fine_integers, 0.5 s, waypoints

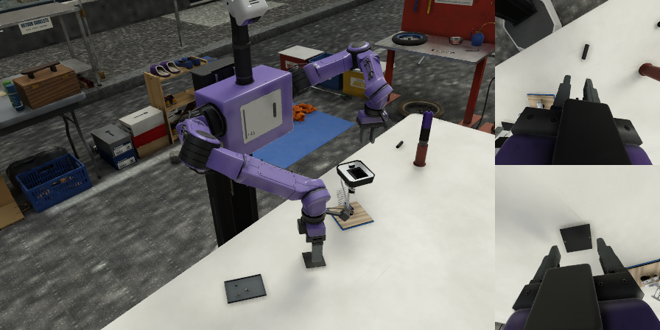R 522 -186 812, 0 0 -100, -80 60 0, 72. L 386 286 933, -16 6 -99, 58 81 -4, 27. Base. Camera 1079 -856 1700, -65 52 -55, 67 74 -9
52219,-18550,81190,-14073,28074,61,7212,38576,28641,93258,-9111,-28301,-123,2713,0,0,0

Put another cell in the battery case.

52248,-18562,81162,-14075,28077,58,7212,36790,31752,81454,-9852,-27380,-1069,2713,0,2,2
